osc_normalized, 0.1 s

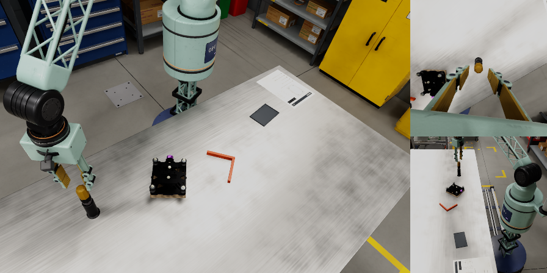R 178 -941 236, 0 0 -100, -89 -45 0, 62. Base. Camera 683 -1148 1011, -26 59 -76, 86 51 9

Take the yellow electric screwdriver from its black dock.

[-0.001, 0.003, -0.022, 0.000, 0.000, 0.064, 0.43, 0.000, 0.000, 0.000]
